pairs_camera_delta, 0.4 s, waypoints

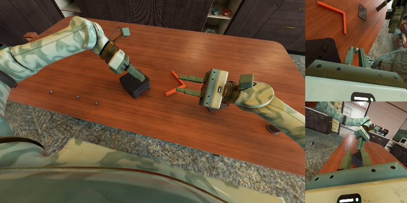R 92 -58 329, -97 -21 13, 21 -98 -5, 28. L -48 -100 412, 72 49 49, 18 55 -82, 17. Base. Head 14 60. Camera 480, 0 -50 -87

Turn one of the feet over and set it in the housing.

R: position x=+0 y=+0 z=+0 rotation rx=+0.0 ry=+0.0 rz=+0.0 | L: position x=-77 y=-29 z=+54 rotation rx=+6.6 ry=-29.7 rz=+13.8 grip=-3 | base forward=+0 left=+0 turn_left=+0.0
